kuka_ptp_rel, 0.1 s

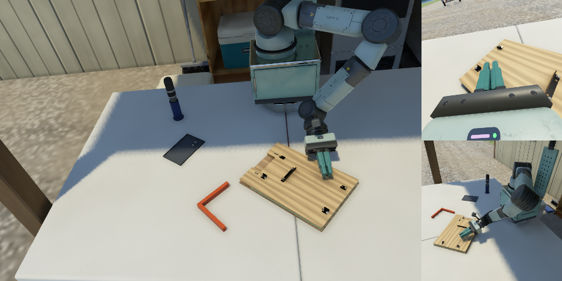R joints -62 85 -35 127 26 -72 -133, 473 104 819, 94 10 -34, 11 -99 0, 6. Camera 1205 -51 1654, -72 -19 -67, -10 98 -16

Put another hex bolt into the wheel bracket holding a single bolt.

PTP_REL {A1 -0.35, A2 -0.40, A3 0.01, A4 -1.72, A5 0.48, A6 2.00, A7 -1.11}
GRIP(5.9)
